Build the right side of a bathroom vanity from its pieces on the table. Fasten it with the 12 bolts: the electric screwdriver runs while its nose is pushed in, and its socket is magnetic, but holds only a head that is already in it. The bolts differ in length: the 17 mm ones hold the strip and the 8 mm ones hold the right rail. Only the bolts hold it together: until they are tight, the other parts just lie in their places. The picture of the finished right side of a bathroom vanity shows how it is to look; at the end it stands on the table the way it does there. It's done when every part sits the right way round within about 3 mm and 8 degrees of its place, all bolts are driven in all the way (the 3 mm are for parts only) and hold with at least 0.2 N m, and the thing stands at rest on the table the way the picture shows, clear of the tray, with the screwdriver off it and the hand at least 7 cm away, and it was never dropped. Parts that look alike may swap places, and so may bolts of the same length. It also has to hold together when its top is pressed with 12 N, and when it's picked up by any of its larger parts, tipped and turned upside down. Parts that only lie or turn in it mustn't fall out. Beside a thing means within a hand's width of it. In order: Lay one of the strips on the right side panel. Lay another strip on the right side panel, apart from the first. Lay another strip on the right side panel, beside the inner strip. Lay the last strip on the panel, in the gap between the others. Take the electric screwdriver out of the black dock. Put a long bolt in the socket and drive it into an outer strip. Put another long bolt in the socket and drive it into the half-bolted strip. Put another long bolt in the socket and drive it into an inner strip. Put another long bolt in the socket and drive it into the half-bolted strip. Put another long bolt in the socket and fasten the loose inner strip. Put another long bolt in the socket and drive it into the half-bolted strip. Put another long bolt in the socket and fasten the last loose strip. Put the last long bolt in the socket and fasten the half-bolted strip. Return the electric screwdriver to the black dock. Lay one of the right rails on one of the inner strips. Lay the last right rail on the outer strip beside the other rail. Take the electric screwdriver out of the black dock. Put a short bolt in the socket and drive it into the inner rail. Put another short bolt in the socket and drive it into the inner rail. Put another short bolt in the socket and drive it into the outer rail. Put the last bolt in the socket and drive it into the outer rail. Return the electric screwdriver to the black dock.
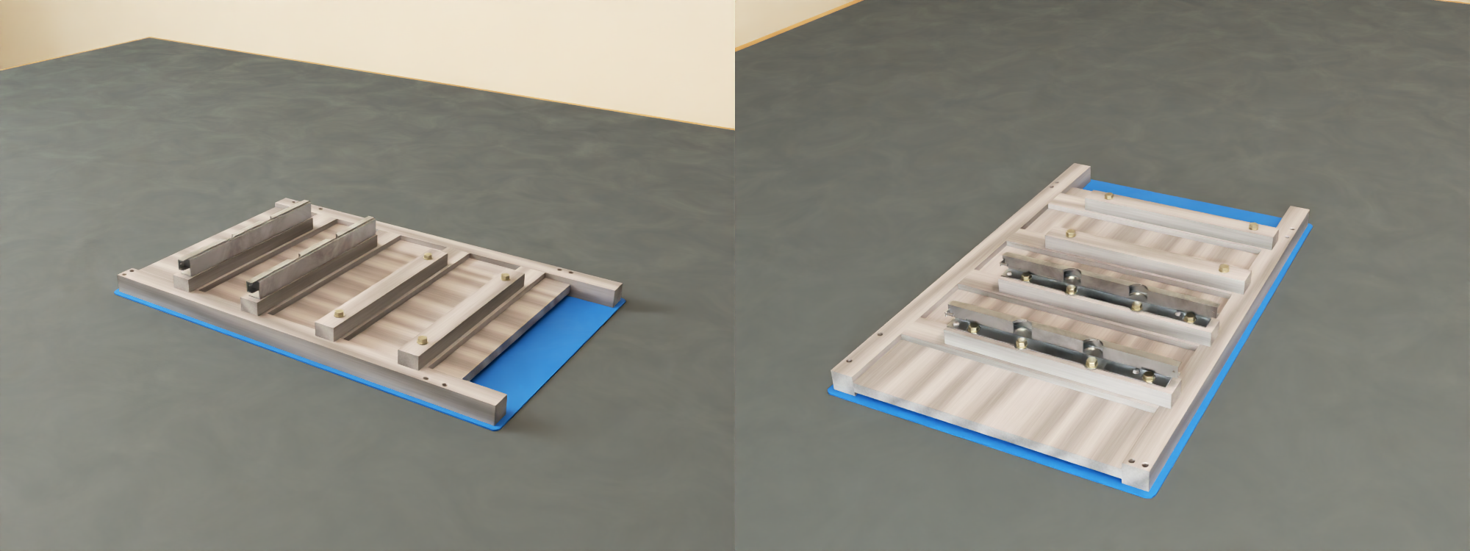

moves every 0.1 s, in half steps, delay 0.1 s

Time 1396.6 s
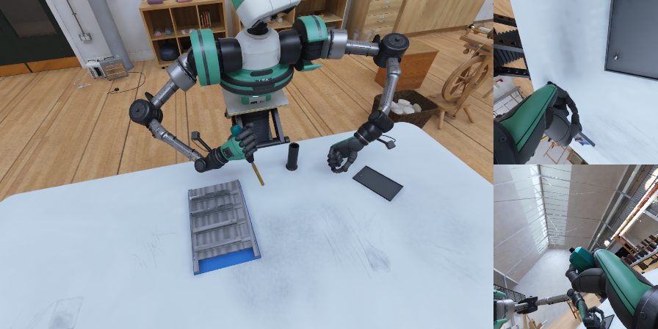C543 R501605408580476554530438428000t536564603i520536571m505535571r491529568l480528567e393615450 L569651397450542425542436436000t517460606i519447608m506456570r490459562l478460556e629581489

R549498553480486487500 L465498497467502515500
R550500555481486488500 L463496496465502514500
R550500558481484488500i501507482 L463496493465504514500
R550500558480484487500 L463498493467504515500
R550500555480486487500m499509483 L464498494467502515500
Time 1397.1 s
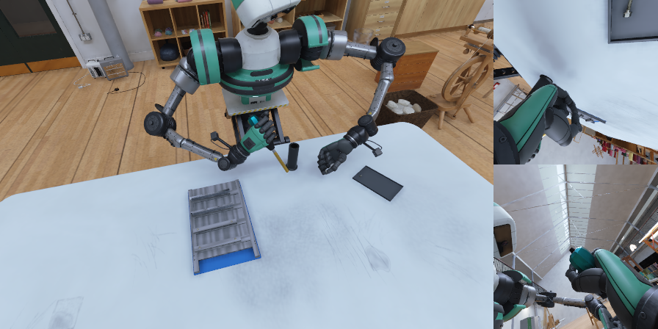C543 R514605423568476569530423444000t536564603i520536571m505535571r491529568l480528567e405626446 L559648395444511418550426456000t517460606i519447608m506456570r490459562l478460556e629586493

R550502549481486488500 L466498496468502514500
R548508534486490492500 L467494500474502511500
R543518510491494495500 L471488508483502506500
R534524493 L478486509
R526520489 L489490506
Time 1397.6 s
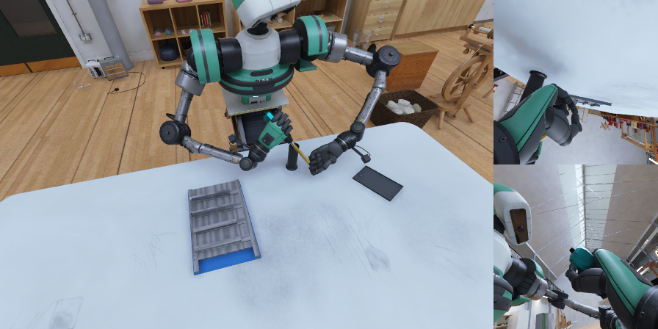C543 R526608432559478577527415455000t536564603i520536571m505535571r491529568l480528567e419633442 L551646395443488419557423471000t517460606i519447608m506456570r490459562l478460556e628594494

R515514492m500509483
hold
R500500500
R500498500496500502500
hold
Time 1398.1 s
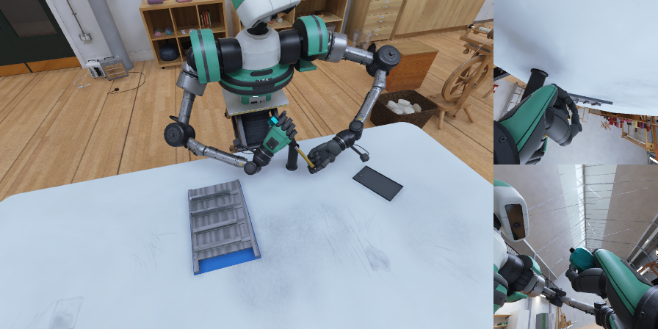C543 R529611430560479577527415455000t536564603i520536571m505535571r491529568l480528567e423635441 L550645395442488419557423471000t517460606i519447608m506456570r490459562l478460556e628594494

R500498500497500500500
hold
Lt501500500
Ri500507482
hold
hold
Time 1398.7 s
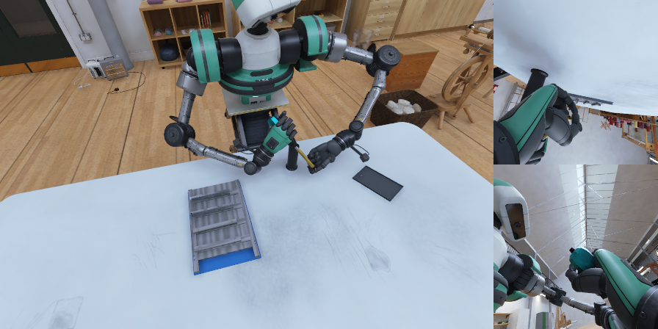C543 R529611430560479578527414456000t536564603i520536571m505535571r491529568l480528567e423635440 L550645395442488419557423471000t517460606i519447608m506456570r490459562l478460556e628594494

hold
hold
Ri501507482
hold
hold
Rl498511480
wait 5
Rl499511480 Lt499499500
hold
hold
hold
Li500502499
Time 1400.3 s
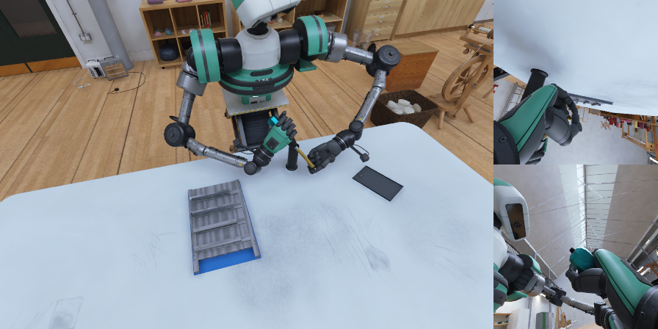C543 R529611430560479578527414456000t536564603i520536571m505535571r491529568l480528567e423635440 L550645395442488419557423471000t517460606i519447608m506456570r490459562l478460556e628594494

hold
Lt501499499i501503498
Lt501496498i501505497m500500499r500500499l500500499
Lt501495497i501506496m500500497r500500497l500499498
Ll501499498
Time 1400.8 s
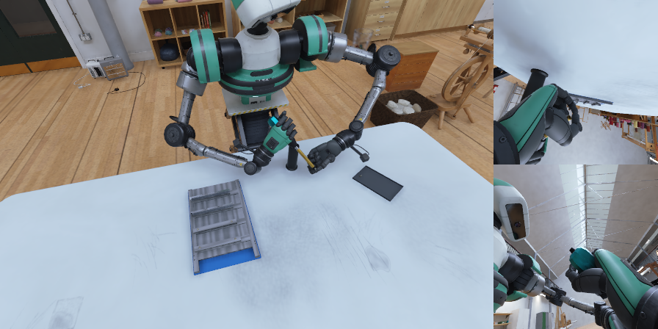C543 R529611430560479578527414456000t536564603i520536571m505535571r491529568l480528567e423635440 L550645395442488419557423471000t517460606i519448608m506456569r490459562l478460556e628594494

Lm500500497r500500497l501499498
Rm500509483r499513480 Lm500500497r500499497l500499498
L499498501m500500497
L499496504506498505500l500500498
L499496507512498511500m500499498r499499498l500500498
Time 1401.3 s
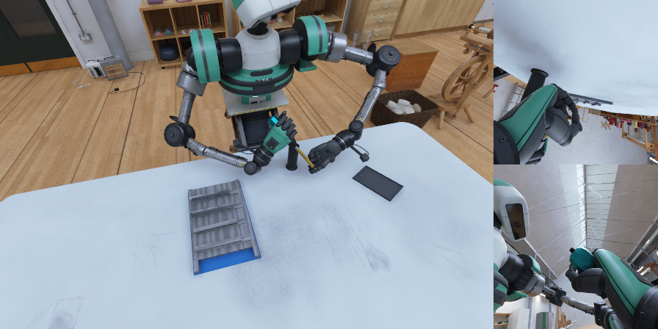C543 R529611430560479578527414456000t536564603i520536571m506535571r491529568l480528567e423635440 L550645395443488419557423471000t517460606i519448608m507456564r490458557l478458552e628594494

L497496509515498511500e501490499
Ri502507482 L497496509515498511500
L496494504
L496498504
L496496502
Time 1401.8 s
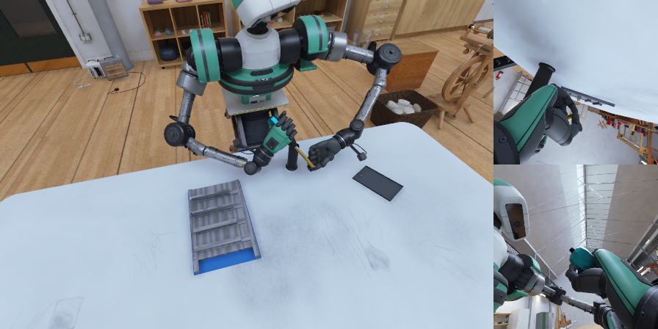C543 R529611430560479578527414456000t536564603i520536571m506535571r492529568l480528567e424634440 L549644397445492417563431465000t517460606i519448608m507455563r490457556l478458551e628592494

Ri501507482 L494494500
L496496499501500501500
hold
L499500499500500500500
hold
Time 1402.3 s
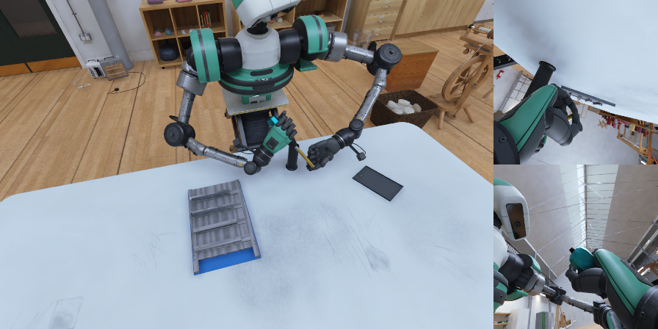C543 R529611430560480578527414456000t536564603i520536571m506535571r492529568l480528567e423634440 L549644397445492417564432464000t518460606i519448608m507455563r490457556l478458551e628592494

Rr498513480l498511480
L497498500501500499500
Rt497510494 L497498500508498491500
L497496503514498483500
L499496501518498478500
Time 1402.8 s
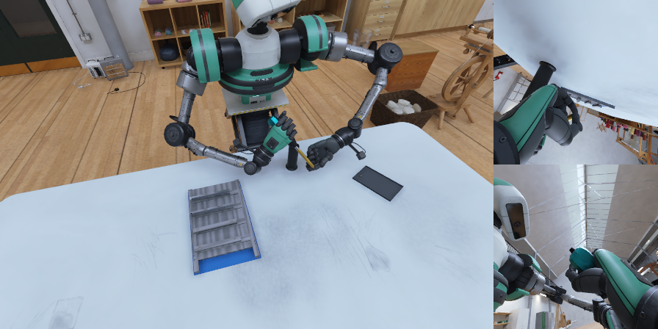C543 R529611430560480577527414456000t536564603i520536571m506535571r491529568l479528567e424634440 L548644397445497416561430462000t518460606i519448607m507455563r490457556l478458551e628591493

L499496501518498478500
L500494500519506479500
Ri500507482 L501494499523516481500
Rl499511480 L501498499526522481500
L501500499526524481500
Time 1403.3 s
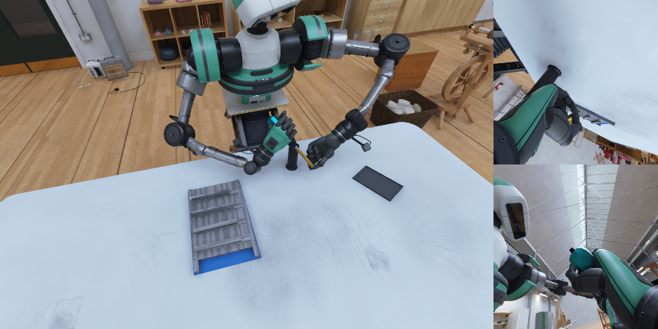C543 R529611430560480577527414456000t536564603i520536571m506535571r491529568l479528567e423634440 L548644397442522422545428447000t518460606i519447608m507455563r490457556l478458551e629581487

L501498499525524482500e487474450
Ri501507482 L500496500525522482500t500495498
L499498499525522482500
L497496497525524482500
L497496497525524482500
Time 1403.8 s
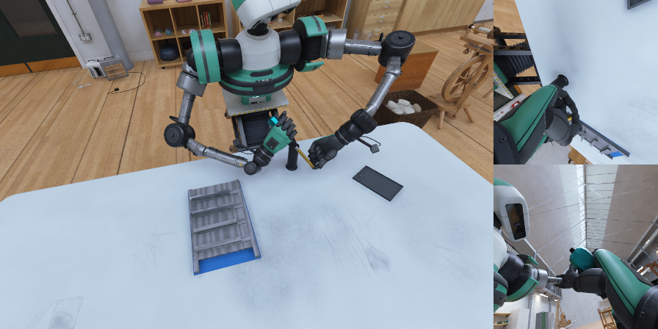C543 R529611430560479577527414456000t536564603i520536571m506535571r491529568l480528567e423635440 L548645398433547442520437425000t517460606i519448608m507455563r490457556l478458551e625575474

L499496499523524481500i501506496
R500498503499498499500 L499496499523522481500
L500496497522522482500
Rl498511480 L499498499523524484500
L499498499525524482500
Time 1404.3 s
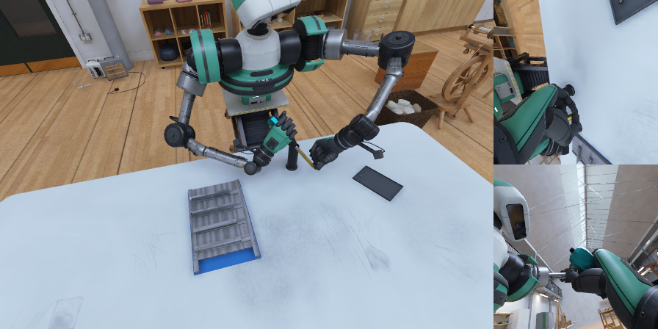C543 R529611430559479578527414456000t536564603i520536571m506535571r491529568l480528567e423635440 L548645398434568468493453412000t517460606i519447608m507455563r490457556l478458551e617571460

L496500499523524481500
L496500499522524482500
L496500499522524482500
Rl499511480 L496500499521522484500
L496498499509516484500
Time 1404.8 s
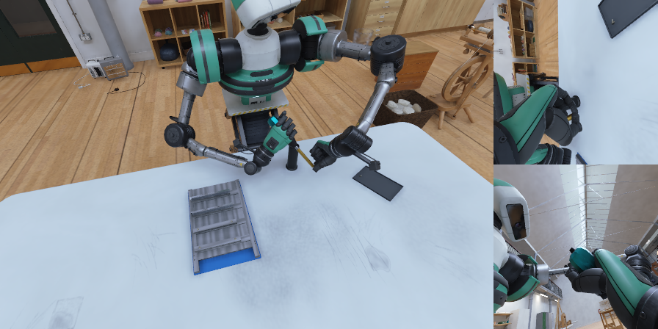C543 R529611430559479578527414456000t536564603i520536571m506535571r491529568l479528567e423635440 L549646399443582498468475409000t517460606i519447608m507455563r490457556l478458551e605570447

L499498499498508487500
L500500500494502492500
L501500501496500496500
hold
hold
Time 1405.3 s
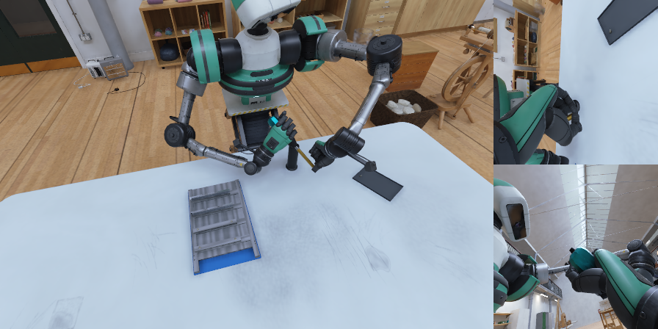C543 R529611430559479578527414456000t536564603i520536571m506535571r491529568l480528567e424635440 L549646399450586500461478411000t517460606i519447608m507455563r490457556l478458551e600568444

hold
L500500500
Rt498510493
hold
Ri502507482
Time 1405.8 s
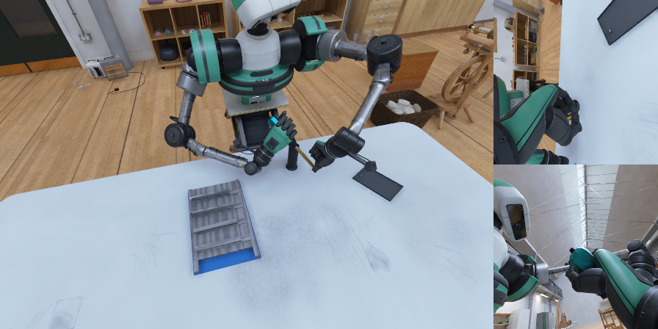C543 R529611430559479578527414456000t536564603i520536571m506535571r491529568l480528567e424635440 L549646399450586500461478411000t517460606i519447608m507455563r490457556l478458551e600568444

hold
hold
L500500500
Ri501507482
hold
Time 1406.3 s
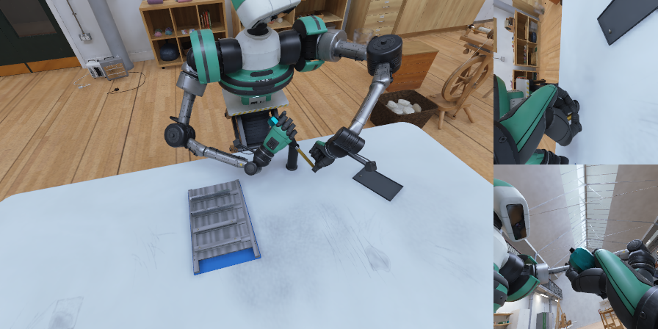C543 R529611430559479578527414456000t536564602i520536571m506535571r491529568l480528567e424635440 L549646399450586500461478411000t517460606i519447608m507455563r490457556l478458551e600568444

Li502507495
hold
hold
Li499506496
Lt501497499
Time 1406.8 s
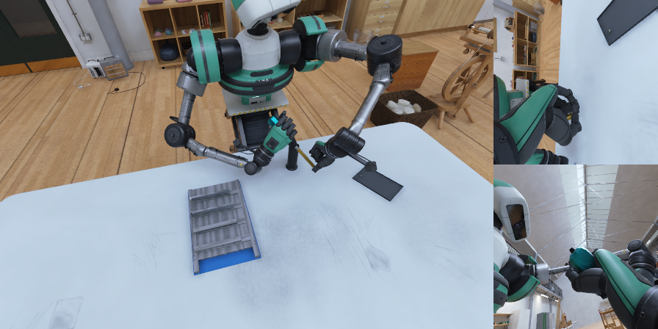C543 R529611430559479578527414456000t536564602i520536571m506535571r491529568l480528567e424635440 L549646399450586500461478411000t517459605i522449607m507455563r490457556l478458551e600568444

L499500501t502495498i499504498
L496500502
hold
Lt502494497i501505497
hold
Rl498511481
hold
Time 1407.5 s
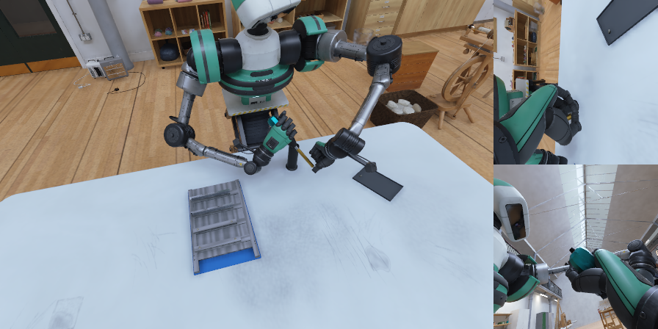C543 R529611430560479578527415456000t536564602i520536571m506535571r491529568l480528567e423635440 L549646398450586500461478410000t517458606i520449607m507455563r490457556l478458551e600568444

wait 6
Ri500507482
Rl499511480 Lt501496498i500504498m500500501r500500501l500500501
Rm499509483 Lt501500499i499499499m500501505r500501502l501502503
Lt501505500i499494500m500500506r500502505l501502505
Ri501507482 Lt501506501i499492501m500502508r500502509l501502507
Li498493502m500501507
Li499495501
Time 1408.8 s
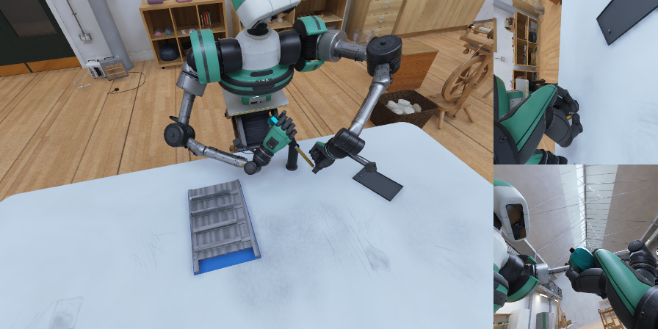C543 R529611430560479578527415456000t536564602i520536571m505535571r491529568l480528567e423635440 L549646399450586500461478411000t518463606i519443607m507457570r490460563l479461557e600568443

Lt500501500i499499500r500500502l500500502
hold
Rl499511481 Lt500503500i500498500
Rr498513481 Li500498500
Lt500503500
Rm500509483
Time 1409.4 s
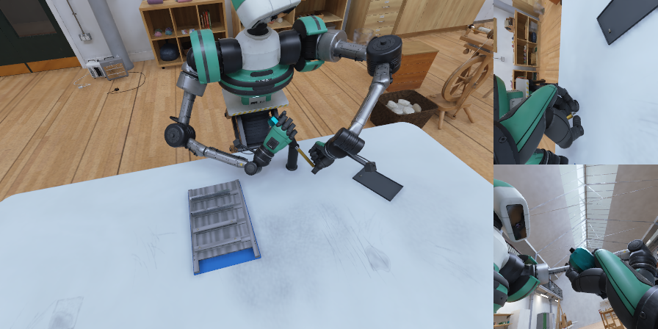C543 R529611430559479578527414456000t536564602i520536571m505535571r491529568l480528567e424635440 L549646399450586500461478411003t518466607i518439608m507457574r490460566l478461560e600568443

L503496500
L508492500
R493492505l498511481 L517486497e502488504
R482484511499500501500 L524486495
R470480505502504504500 L528484493
R460486493506508508500 L530488495t500499500
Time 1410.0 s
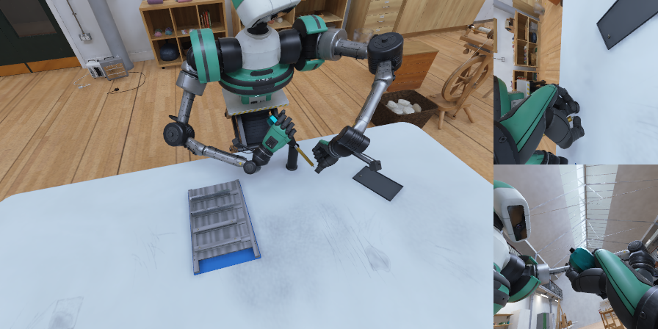C543 R527609431559479578527414456000t536564602i520536571m505535571r491529568l479528567e422634441 L552644398449586500461478411005t518468606i518439608m507457574r490460566l478461560e601566444

R445488474513512512500 L532488495501494499500
R433490460519516515500l499511481 L535494500504488496500i500501500
R427490452522518518500 L540504507508480491500t500499499i500502499
R427490449522518520500 L546510512509474487500t500496498i500504498m500499498r500500498l501500498
R429490447522518520500t497510495 L550516514511470485500t500493497i501507497m500500497r500500497l501500497
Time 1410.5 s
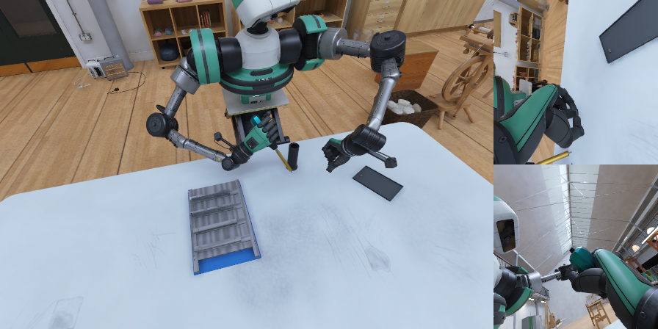C543 R513607423570476567530425442000t536564602i520536571m505535571r491529568l479528567e405625447 L561642397452588499468481407003t518467606i518439608m507457574r490460566l478461560e604566447

R429492447523520519500 L552516515511468485500t501489495i502510495m500500497
R427492449523520519500 L552516515514468485500m500500497r500500497l501500497
R429492450522520518500 L554516515514468485500t501493497i501506497m500500497r500500497
R430488452522520518500 L553516514511470485500t500498500i500501501m500500497l501500498
R430488449523520519500 L553514514511470485500m500500497r500500497l500500498e510500510
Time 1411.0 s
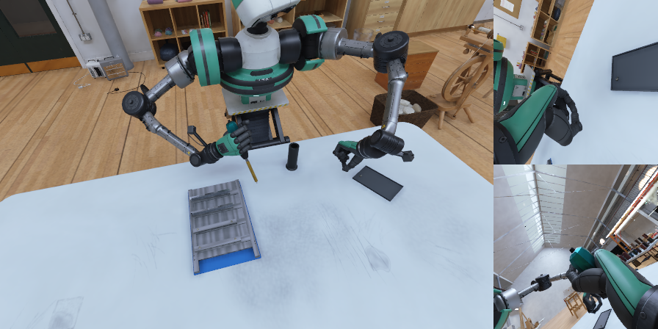C543 R497605410583478550531443424000t536564604i520536571m505535571r491529568l479528567e387606453 L574646400463593497491493401000t518459603i520447604m507457570r490460562l479461556e608568450

R430488449523520519500 L551514512514468485500t499505503i499496503m500500503r500501503l500501503
R430490449523520519500t498510493 L553514511514468485500r500500504
R430492449522518520500 L554516512512468484500
R429490447521518519500 L554516512511470485500t500502501m499500502r500500502
R436498454519518518500t498510493i502507482 L549520512511472485500m499500502r500500502l500499501e512522508
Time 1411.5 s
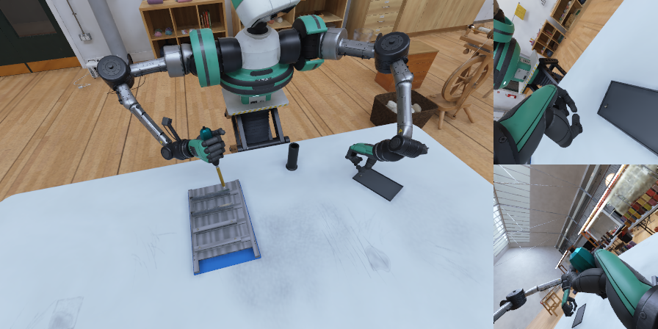C543 R477603395595485528523468408000t536564603i520536571m505535571r491529568l479528567e381572452 L589651404478598499522504403000t517463606i519443607m507457571r490460564l479462558e610570453

R446512464515516514500 L541526511509474487500m500500502r500499502
R465528476509510508500 L529534507505482491500m500500502r500499501
R483534489504504504500r499513481 L514536502503492497500l500500501
R494530500501502501500m500509483 L503530503501498499500
R499514501 L499514501
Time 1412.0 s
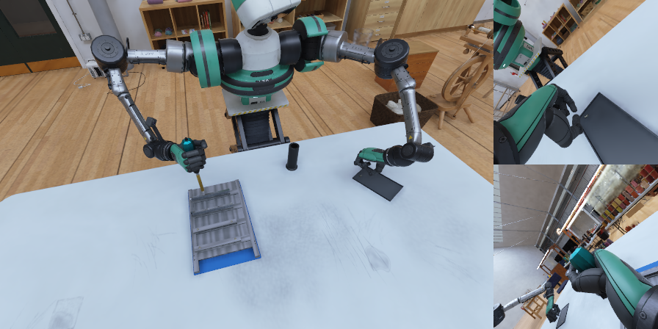C543 R466607387598492517515481403000t536564602i520536571m505535571r491529568l479528567e383561451 L599658406487599503540508409000t517464607i518443607m506457573r490460566l479461559e612576453

hold
hold
R500498500500500503500i501507483
R500498500
hold
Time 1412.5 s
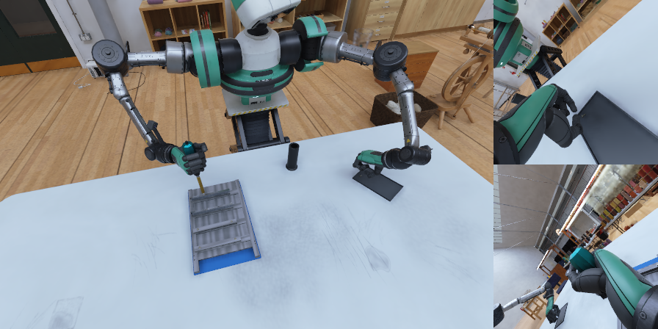C543 R465610387598492516514482403000t536564602i520536571m505535571r491529568l480528567e382563451 L599661406487599503541508409000t517464607i518443607m506457574r490460566l479461560e611577453

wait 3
Rl498511481
hold
hold
Rr498513481
hold
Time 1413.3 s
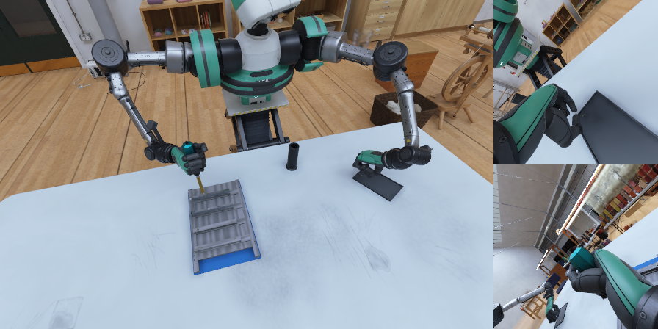C543 R465610387598492516514482403000t536564602i520536571m505535571r491529568l479528567e382563451 L599661406487599503541508409000t517464607i518443607m506457574r490460566l479461560e611576453

hold
hold
Rl499511481
hold
hold
Ri500507482
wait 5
R500500500i501507482
R500504500
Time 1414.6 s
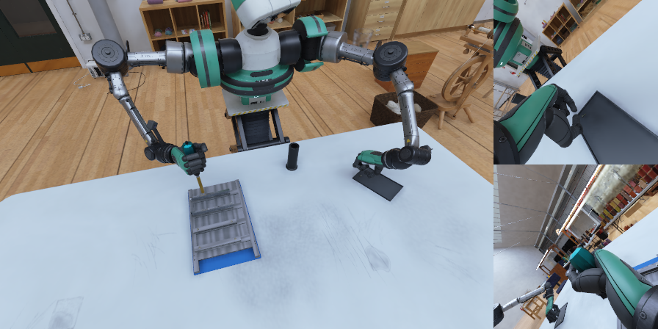C543 R465610387598492516514482403000t536564602i519536571m505535571r491529568l480528567e382563451 L599661406487599503541508409000t517464607i518443607m506457574r490460566l479461560e611576453

R500506500l498511481
R500506500
R500504500
R503502500m500510484
R503502500
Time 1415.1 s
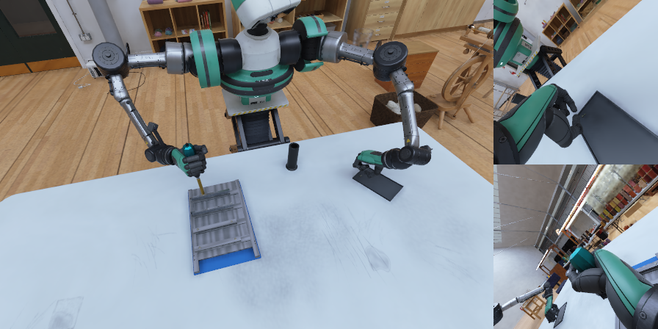C543 R465612386598492516514482403000t536564602i520536571m505535571r491529568l479528567e382565451 L599661406487599503541508409000t517464607i518443607m506457574r490460566l479461560e611577453

R501502499
Rl499511481
R500500497
R501500499
R500502500
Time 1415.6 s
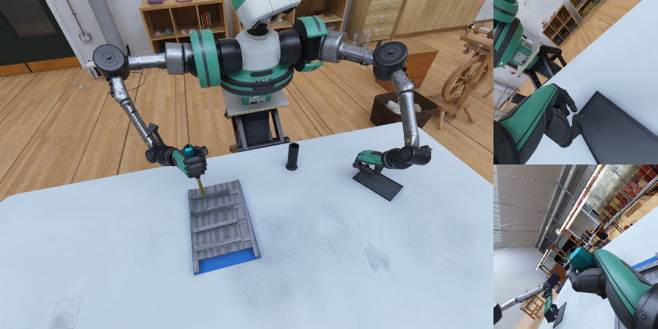C543 R466613386598492516514482403000t536564602i520536571m506535571r491529568l480528567e382567451 L599661406487599503541508409000t517464607i518443607m506457574r490460566l479461560e611576453

R500504500
R500504500i502507483
R500504500
R500506500
R501498501
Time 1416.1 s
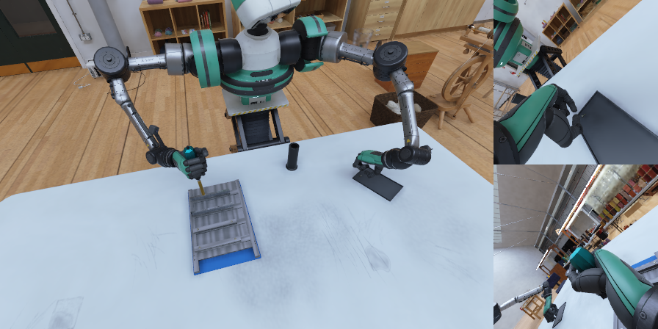C543 R466614386598492516514482403000t536564602i520536571m506535571r491529568l480528567e381569451 L599661406487599503541508409000t517464607i518443607m506457574r490460566l479461560e611576453

hold
hold
hold
R499498501i501507483
hold
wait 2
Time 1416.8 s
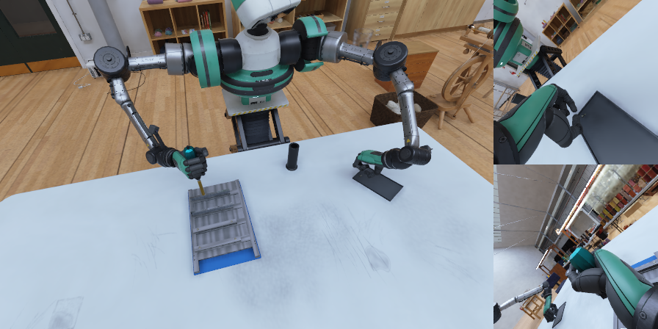C543 R466614386598492516514482403000t536564602i520536571m506535571r491529568l480528567e381568451 L599661406487599503541508409000t517464607i518443607m506457574r490460566l479461560e611576453

hold
hold
hold
Rm500509483l498511481
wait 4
Ri500507482
hold
hold
hold
R500498500
hold
Rl499511481
Rt497509495i501507482r499513481
hold
Rm499509483
hold
hold
Rt498510494
hold
R500500500
R500504500
R500508500r498513481
R500510500
R500508500
R500506500m500509483
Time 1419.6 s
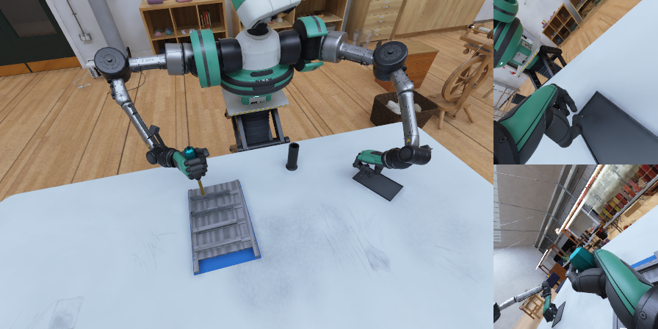C543 R466614386598493516514482403000t536564603i520536571m505535571r491529568l480528567e381569451 L599661406487599503541508409000t517464607i518443607m506457574r490460566l479461560e611576453

R500506500
R501506499i502507483
R500506500
R500506500l498511481
Rt498510493
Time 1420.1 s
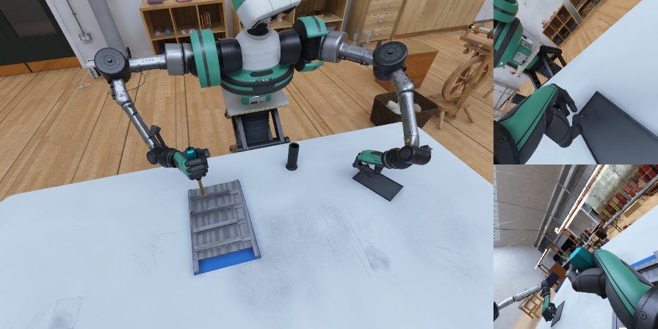C543 R466615386598493516515482403000t536564603i520536571m505535571r491529568l480528567e381570451 L599661406487599503541508409000t517464607i518443607m506457574r490460566l479461560e611577453

hold
hold
hold
R499506501i501507483
R499508501
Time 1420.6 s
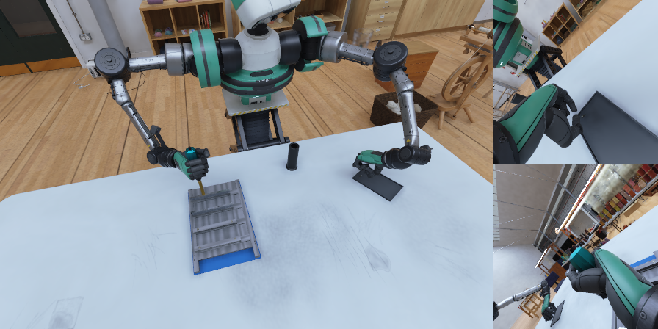C543 R467615386599494516515482403000t537564602i520536571m505535571r491529568l480528567e381570451 L599661406487599503541508409000t517464607i518443607m506457574r490460566l479461560e611577453

hold
hold
R499506499
R499508499
hold
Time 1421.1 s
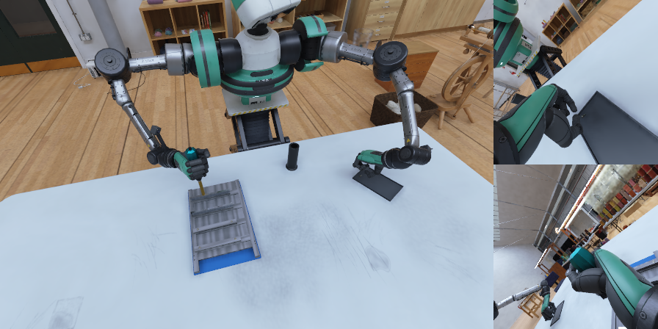C543 R467615386599494516515482403000t537565602i520536571m505535571r491529568l480528567e381570451 L599661406487599503541508409000t517464607i518443607m506457574r490460566l479461560e611577453

Ri500507482
Rl499511480
R497508500
hold
Rt497509495
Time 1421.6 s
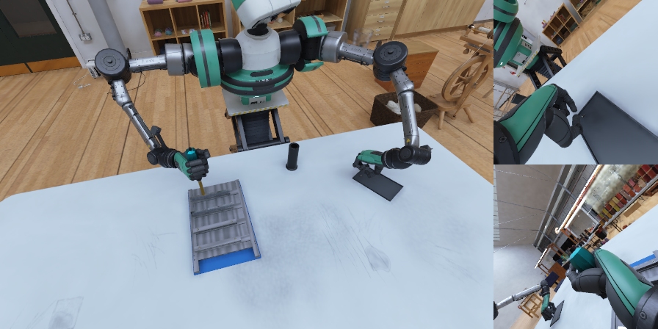C543 R467616386599494516515482403000t536565602i520536571m505535571r491529568l480528567e381570451 L599661406487599503541508409000t517464607i518443607m506457574r490460566l479461560e611577453

hold
hold
R499508499
hold
Ri501507483l498511481
